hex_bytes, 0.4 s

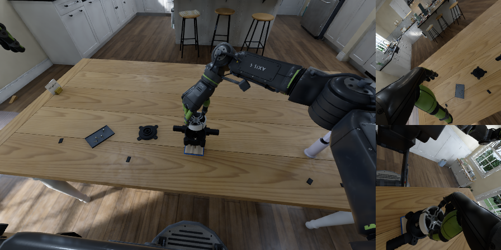R 27 407 375, -6 100 6, -78 -1 -62, 40, tips 15 8 125, 15 81 126, 6 44 68, -10 41 61, -22 40 55. L -405 152 310, 0 100 0, -10 0 -99, 96, tips 15 12 123, 21 -106 124, 4 -106 125, -13 -107 122, -28 -104 102. Base. Head 6 50. Camera 598, 0 76 65, 100 0 0

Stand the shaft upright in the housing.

81B7F78867FC8077E4BCE800800800800800800800800800800800800800800800800800800800800800000800800800800800800800800800800800800800800800800800800800800
